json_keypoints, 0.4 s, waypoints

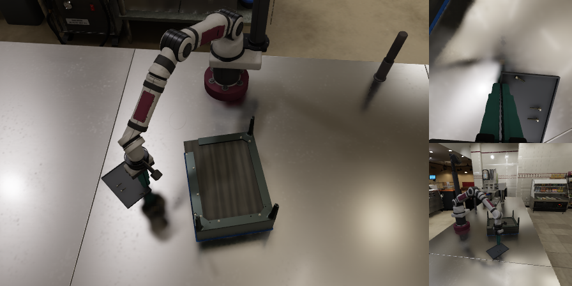R 452 -233 16, 0 0 -100, 74 -67 0, 3. Camera 981 36 1108, -54 -5 -84, -8 100 0
{"arm": {"points": [451.7, -232.9, 135.5, 443.7, -225.5, 15.5, 460.5, -240.8, 15.6]}}

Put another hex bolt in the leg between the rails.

{"arm": {"points": [433.9, -213.5, 134.5, 425.0, -207.6, 14.6, 441.2, -219.4, 14.5]}}
